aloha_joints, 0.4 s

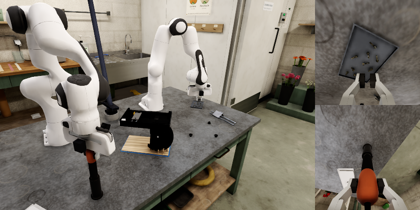R joints -6 3 5 135 -1 42 65, 565 -368 207, 0 0 -100, 91 42 0, 34. L joints -52 13 -5 156 26 11 -116, 249 695 52, 6 -3 -100, 55 84 0, 9. Camera 1133 -550 649, -69 60 -41, 65 76 2
[-0.908, 0.231, -0.087, 2.728, 0.455, 0.199, -2.017, 0.11, -0.102, 0.052, 0.085, 2.360, -0.010, 0.728, 1.129, 0.43]

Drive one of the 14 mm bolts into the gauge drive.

[-1.019, 0.338, 0.001, 2.690, 0.538, 0.130, -2.148, 0.12, -0.102, 0.052, 0.085, 2.360, -0.009, 0.727, 1.129, 0.00]
